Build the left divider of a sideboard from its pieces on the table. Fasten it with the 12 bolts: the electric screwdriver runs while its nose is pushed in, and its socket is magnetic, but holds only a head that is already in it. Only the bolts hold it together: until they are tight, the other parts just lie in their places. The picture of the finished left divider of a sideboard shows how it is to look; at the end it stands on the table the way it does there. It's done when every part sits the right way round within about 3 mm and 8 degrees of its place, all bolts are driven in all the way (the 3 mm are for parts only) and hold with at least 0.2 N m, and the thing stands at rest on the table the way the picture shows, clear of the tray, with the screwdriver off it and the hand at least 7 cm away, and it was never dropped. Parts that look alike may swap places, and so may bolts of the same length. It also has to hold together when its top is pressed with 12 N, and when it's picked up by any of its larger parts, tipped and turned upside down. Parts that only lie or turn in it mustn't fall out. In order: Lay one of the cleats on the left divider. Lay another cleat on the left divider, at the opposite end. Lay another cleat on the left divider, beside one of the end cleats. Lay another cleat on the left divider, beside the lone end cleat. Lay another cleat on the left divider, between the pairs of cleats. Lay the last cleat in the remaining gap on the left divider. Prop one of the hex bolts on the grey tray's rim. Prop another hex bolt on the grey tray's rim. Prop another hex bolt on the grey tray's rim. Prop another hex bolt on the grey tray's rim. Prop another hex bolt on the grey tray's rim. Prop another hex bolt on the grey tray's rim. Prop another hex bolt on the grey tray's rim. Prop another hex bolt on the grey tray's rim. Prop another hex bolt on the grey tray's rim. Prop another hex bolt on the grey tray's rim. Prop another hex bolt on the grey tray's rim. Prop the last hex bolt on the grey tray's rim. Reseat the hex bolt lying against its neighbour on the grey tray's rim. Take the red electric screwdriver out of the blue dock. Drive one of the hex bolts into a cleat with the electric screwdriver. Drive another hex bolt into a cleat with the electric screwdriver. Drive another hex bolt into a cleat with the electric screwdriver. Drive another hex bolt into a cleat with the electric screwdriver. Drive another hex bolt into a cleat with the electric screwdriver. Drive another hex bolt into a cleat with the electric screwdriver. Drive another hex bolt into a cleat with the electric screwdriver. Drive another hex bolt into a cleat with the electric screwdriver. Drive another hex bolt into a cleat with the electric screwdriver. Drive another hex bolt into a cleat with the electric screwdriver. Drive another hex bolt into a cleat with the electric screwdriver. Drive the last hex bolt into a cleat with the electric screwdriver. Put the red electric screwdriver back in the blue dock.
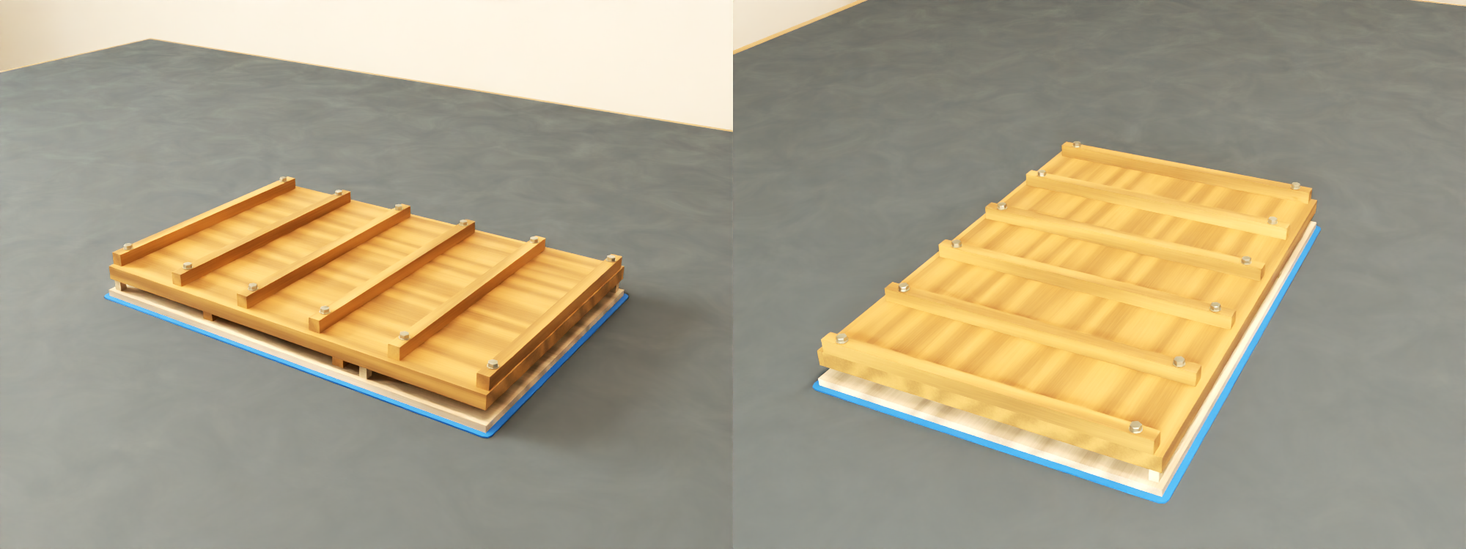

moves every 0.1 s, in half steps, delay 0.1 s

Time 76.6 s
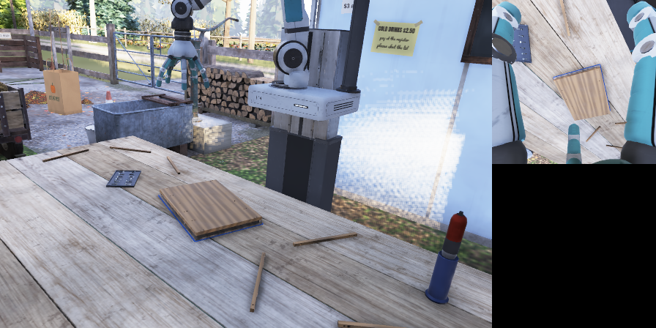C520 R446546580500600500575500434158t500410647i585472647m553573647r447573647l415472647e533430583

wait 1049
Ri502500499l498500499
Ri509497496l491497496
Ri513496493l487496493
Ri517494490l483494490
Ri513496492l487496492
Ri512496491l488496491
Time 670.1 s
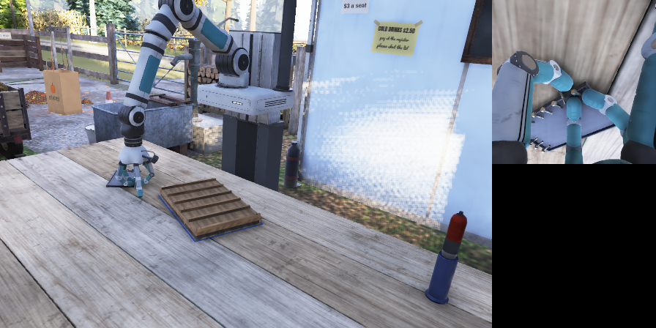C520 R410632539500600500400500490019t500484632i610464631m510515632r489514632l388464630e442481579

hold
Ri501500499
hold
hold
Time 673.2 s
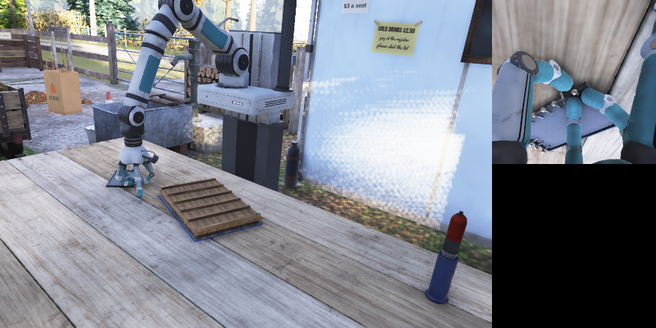C520 R410632539500600500400500490018t500483632i611464631m510514632r490514632l389464631e442481579

Rm501501501
hold
hold
hold
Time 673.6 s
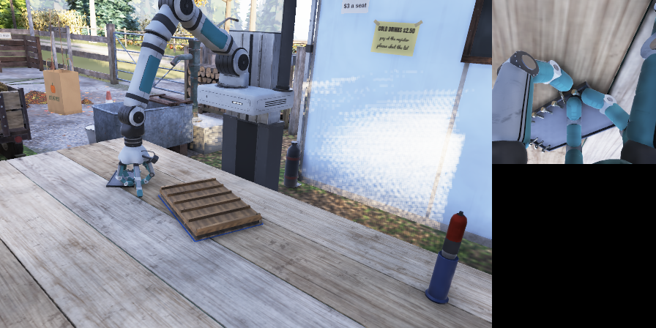C520 R410632539500600500400500490018t500483632i611464631m510514632r490514632l389464631e442481579

hold
hold
hold
hold
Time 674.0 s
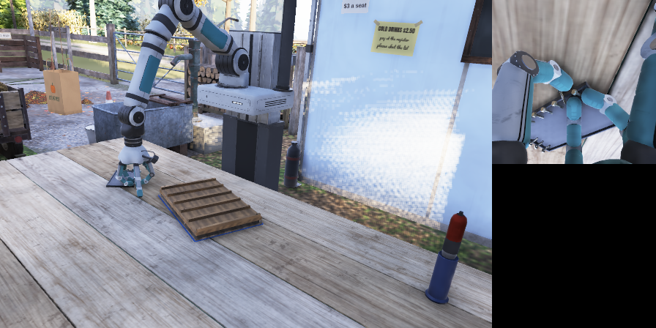C520 R410632539500600500400500490018t500483632i611464631m510514633r490514632l389464631e442481579

hold
hold
hold
hold
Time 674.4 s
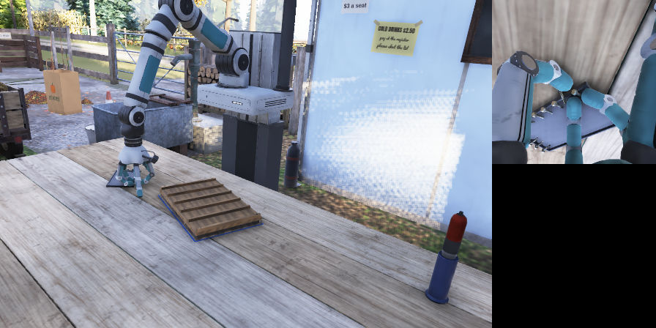C520 R410632539500600500400500490018t500483632i611464631m510514633r490514632l389464631e442481579

hold
hold
hold
Rm501501502
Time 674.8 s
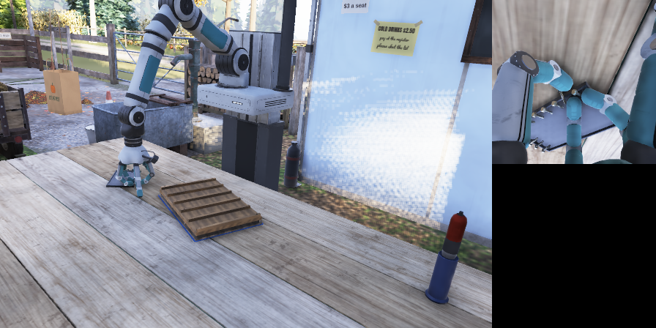C520 R410632539500600500400500490018t500483632i611464631m510514633r490514632l389464631e442481579

hold
hold
hold
Rm501501501
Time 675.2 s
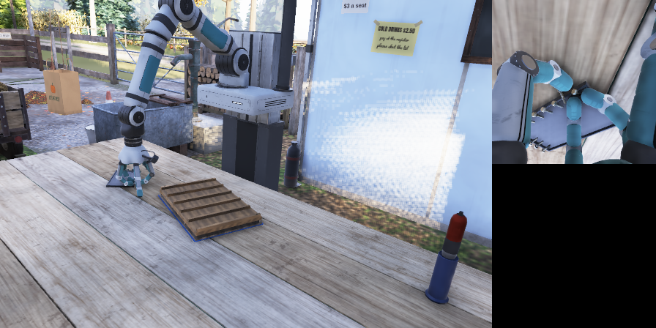C520 R410632539500600500400500490018t500483632i611464631m510514633r490514632l389464631e442481579

hold
hold
hold
hold
hold
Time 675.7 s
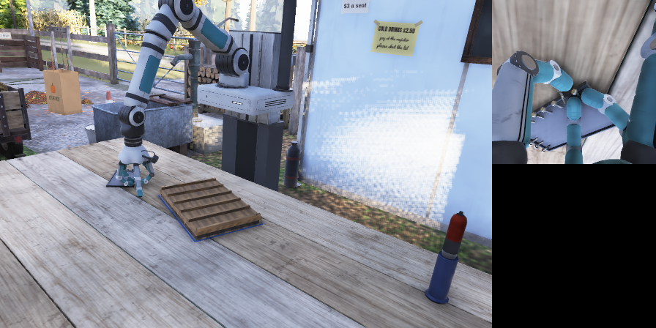C520 R410632539500600500400500490018t500483632i611464631m510514633r490514632l389464631e442481579

hold
hold
hold
Rm501502501
